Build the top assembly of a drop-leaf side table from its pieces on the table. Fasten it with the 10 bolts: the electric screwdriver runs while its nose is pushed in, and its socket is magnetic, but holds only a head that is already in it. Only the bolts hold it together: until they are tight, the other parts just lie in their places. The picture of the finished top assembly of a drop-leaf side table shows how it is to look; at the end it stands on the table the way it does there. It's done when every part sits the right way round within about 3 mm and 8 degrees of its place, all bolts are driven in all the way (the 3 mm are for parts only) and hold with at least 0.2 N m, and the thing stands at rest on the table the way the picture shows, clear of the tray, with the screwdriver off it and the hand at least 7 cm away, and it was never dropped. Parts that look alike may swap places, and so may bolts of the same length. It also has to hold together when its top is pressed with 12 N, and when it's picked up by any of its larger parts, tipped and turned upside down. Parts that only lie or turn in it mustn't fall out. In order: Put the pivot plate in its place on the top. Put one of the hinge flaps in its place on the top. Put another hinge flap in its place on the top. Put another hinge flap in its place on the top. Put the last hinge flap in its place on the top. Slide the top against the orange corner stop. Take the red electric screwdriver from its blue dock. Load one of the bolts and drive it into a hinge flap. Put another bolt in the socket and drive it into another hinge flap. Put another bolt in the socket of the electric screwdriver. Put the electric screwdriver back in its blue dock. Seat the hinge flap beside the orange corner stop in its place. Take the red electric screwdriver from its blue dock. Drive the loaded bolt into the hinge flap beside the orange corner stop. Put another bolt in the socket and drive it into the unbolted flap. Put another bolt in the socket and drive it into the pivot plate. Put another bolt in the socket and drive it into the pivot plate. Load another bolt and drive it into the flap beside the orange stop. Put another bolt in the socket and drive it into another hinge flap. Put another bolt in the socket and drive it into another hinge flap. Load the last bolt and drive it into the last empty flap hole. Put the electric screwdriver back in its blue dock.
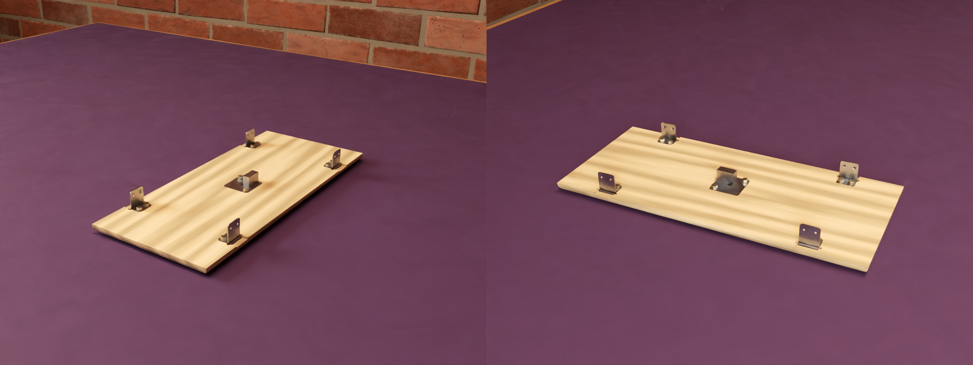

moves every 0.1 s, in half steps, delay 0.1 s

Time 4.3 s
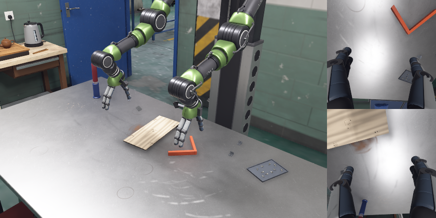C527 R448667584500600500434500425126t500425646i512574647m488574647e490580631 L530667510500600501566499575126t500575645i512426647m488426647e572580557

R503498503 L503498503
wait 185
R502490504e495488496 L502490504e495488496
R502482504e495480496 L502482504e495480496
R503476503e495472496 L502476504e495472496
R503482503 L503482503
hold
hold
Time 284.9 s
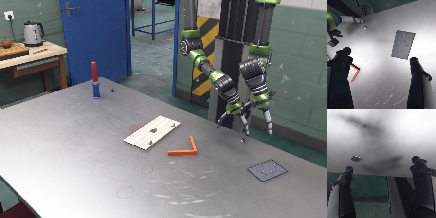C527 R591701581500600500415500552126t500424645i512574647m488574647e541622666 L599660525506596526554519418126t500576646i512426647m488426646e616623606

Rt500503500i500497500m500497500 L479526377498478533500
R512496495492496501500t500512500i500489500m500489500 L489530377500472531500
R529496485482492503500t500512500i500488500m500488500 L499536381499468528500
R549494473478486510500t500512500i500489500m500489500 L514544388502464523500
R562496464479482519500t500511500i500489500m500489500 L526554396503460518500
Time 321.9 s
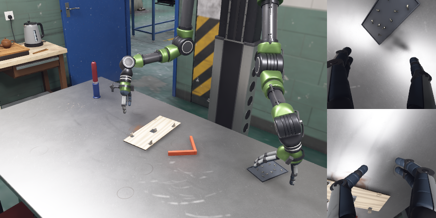C527 R452696627499600504509496599064t500459645i512540647m488540647e531623679 L611693486477593527588532466126t500576646i512426647m488426646e614611560

R467504635500510500500t500496500i500504500m500504500
R467502635499510502500t500492500i500509500m500509500
R466500636499510502500t500496500i500504500m500504500
R466500639500510500500t500492500i500509500m500509500
R466502639500510500500t500496500i500504500m500504500
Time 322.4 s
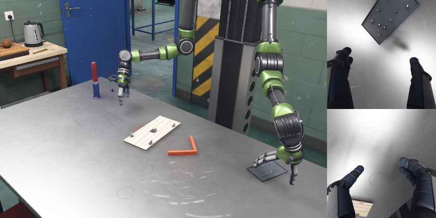C527 R445696654499600503516498599083t500449645i512549647m488549647e532623680 L611693486477593527588532466126t500576646i512426647m488426646e614611560

R467504640498510499500t500491500i500509500m500509500
R469504639498512499500t500495500i500504500m500504500
R467500637500512500500t500492500i500508500m500508500
R466498636500510500500t500495500i500505500m500505500
R466498636500510500500t500492500i500509500m500509500
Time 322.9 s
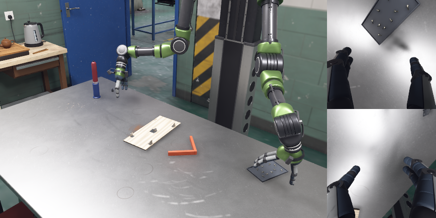C527 R438697681500600501524499597101t500440646i512558647m488558647e525623682 L611693486477593527588532466126t500576646i512426647m488426646e614611560

R466498636500510500500t500495500i500505500m500505500
R464498635500510500500t500493500i500508500m500508500
R461498635500510500500t500495500
R464498632498510499500t500493500i500507500m500507500
R469500626498510499500t500495500
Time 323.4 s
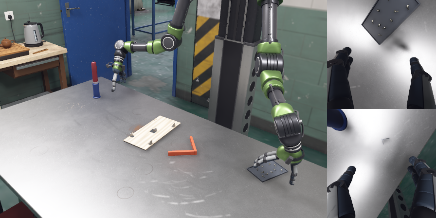C527 R431696708499600500530500595123t500430646i512570647m488570647e512620691 L611693487477593527588532466126t500576646i512426647m488426646e614611560

R476508608500510500500
R484514586
R490522558
R496522533500502500500
R498518514
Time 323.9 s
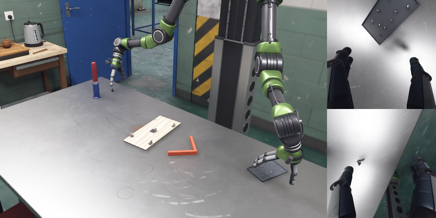C527 R426699728500600499536501593126t500425646i512574647m488574647e501614702 L611692487477593527588532466126t500576646i512426647m488426646e614611560

hold
hold
hold
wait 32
R503502500
R504506501
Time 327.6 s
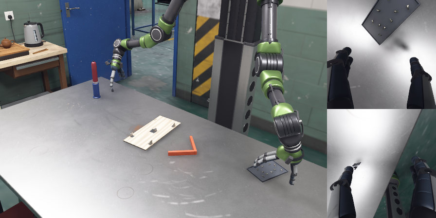C527 R425701730500600499536501593126t500425646i512574647m488574647e499613704 L611692487477594527588532466126t500576646i512426647m488426646e614611560

R504510501
R503510503
R503510503
R502512501
R503512500
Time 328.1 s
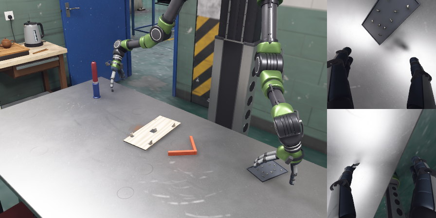C527 R426703730500600499536501593126t500425646i512574647m488574647e498613704 L611692487477594527588532466126t500576646i512426647m488426646e614611560

R503512500
R503510500
R502510501
R502498501
hold
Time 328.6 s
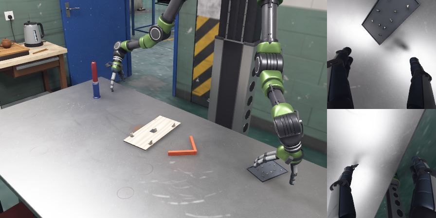C527 R426705730500600499536501593126t500424645i512574647m488574647e497612705 L611692487477593527588532466126t500576646i512426647m488426646e614611560

hold
hold
hold
Rt500502501
hold
hold
Rt500501500
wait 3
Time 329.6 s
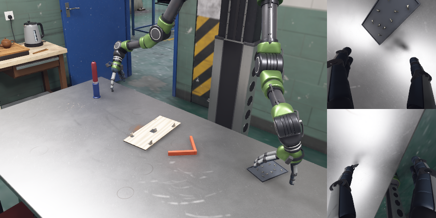C527 R426705730500600499536501593126t500425645i512574647m488574647e497612705 L611693487477594527588532466126t500576646i512426647m488426646e614611560

R503502500503500500500
R503504497
R502504494
R502504491503500500500
R502504486
R501504483
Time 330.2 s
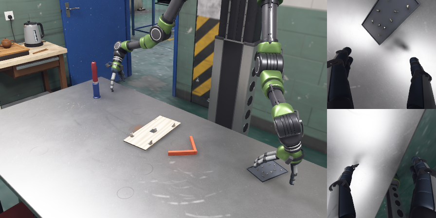C527 R426705729500600500536500593126t500425645i512574647m488574647e498613704 L611693487477593527588532466126t500576646i512426647m488426646e614611560

R503506481
R503506481
R503506481
R503506481
R503504481
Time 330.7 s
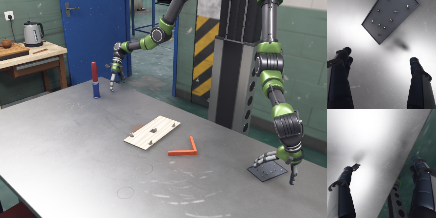C527 R426705726500600500536500593126t500424645i512574647m488574647e499614702 L611693486477593527588532466126t500576646i512426647m488426646e614611560

R501502483
R501498483t500503502
R500494484t500501501
R500486487
R501478490t500499500
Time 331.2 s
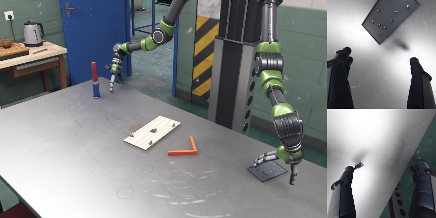C527 R426705722500600501536499593126t500426646i512574647m488574647e501615700 L611692487477594527588532466126t500576646i512426647m488426646e614611560

R501472493
R502468494
R500474497
R501484498
hold
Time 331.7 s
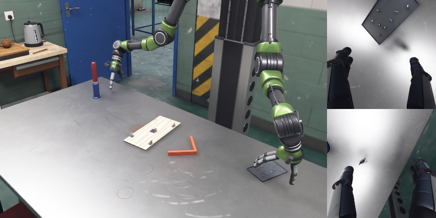C527 R426700721500600501536499593126t500425646i512574647m488574647e503616698 L611693487477594527588532466126t500576646i512426647m488426646e614611560

hold
R502498501
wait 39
R501498498500494500500t500507500i500493500m500493500
R500498494502480504500t500512500i500488500m500488500
R498498487503460508500t500510499
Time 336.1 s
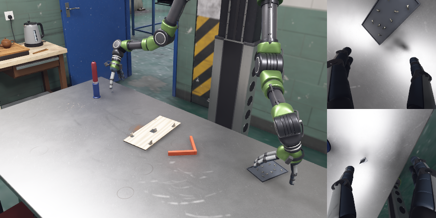C527 R426700720500600501535499594124t500429647i512570647m488570647e503617698 L611693487477594527588532466126t500576646i512426647m488426646e614611560

R496500480504442511500t500509499i500490499m500490499
R492500475505426512500t500509499i500490499m500490499
R492498469505418515500t500511500i500489500m500489500
R492498467507412516500t500511500i500488500m500488500
R492498467507412516500t500511500i500488500m500488500
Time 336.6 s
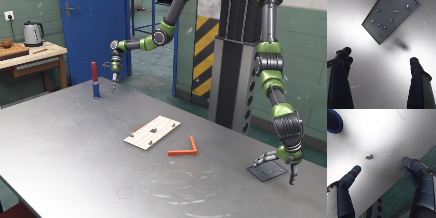C527 R424700716491600503492497600090t500445646i512553647m488553647e501616697 L611693487477594527588532466126t500576646i512426647m488426646e614611560

R492500469505418515500t500511500i500488500m500488500
R495506475505428512500t500511500i500488500m500488500
R497512482503444508500t500511500i500488500m500488500
R498516487503462505500t500511500i500488500m500488500
R498516493502478504500t500512500i500488500m500488500
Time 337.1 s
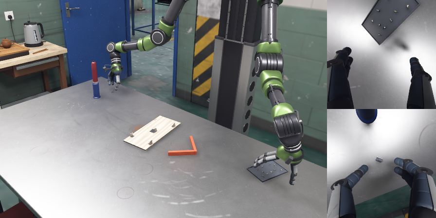C527 R423701711481598499445490583056t500462646i512535647m488535647e499615695 L611693487477593527588532466126t500576646i512426647m488426646e614611560

Rt500512500i500488500m500488500
R501506498t500513500i500488500m500488500
Rt500513500i500489500m500489500
Rt500506498i500496499m500496499
Rt500513495i500490497m500490497
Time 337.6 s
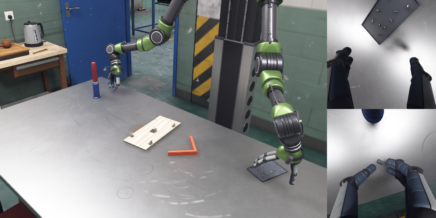C527 R422703710479598498439489579020t500480646i512518647m488518647e497614695 L611692487477594527588532466126t500576646i512426647m488426646e614611560

Rt500519491i500484494m500484494
Rt500518493i500485495m500485495
Rt500510496
Rt500488506i500509504m500509504
R502498501
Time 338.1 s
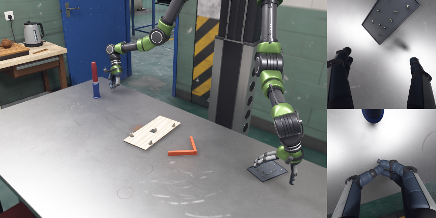C527 R423703710479598498439489579000t500497639i512505642m488505642e497614695 L611693487477594527588532466126t500576646i512426647m488426646e614611560

hold
Rt500495502
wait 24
R499504502
R495512503500496500500
R495518503
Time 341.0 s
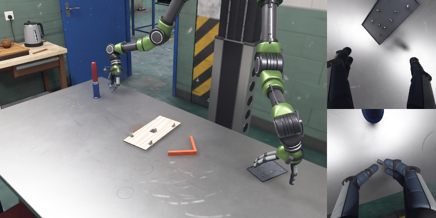C527 R422703710479598498439489579013t500484645i512514646m488514646e497614696 L611693487477594527588532466126t500576646i512426647m488426646e614611560

R496520502
R499518502
R499514502
R502510501
hold
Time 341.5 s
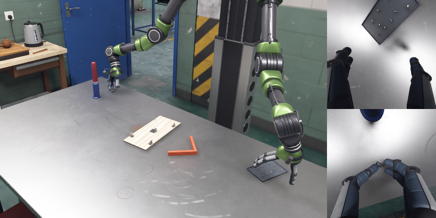C527 R421707710480598498438489578013t500484645i512514646m488514646e494613697 L611692487477594527588532466126t500576646i512426647m488426646e614611560

hold
hold
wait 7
Rt500504500i500496500m500496500
hold
Rt500504500i500496500m500495500
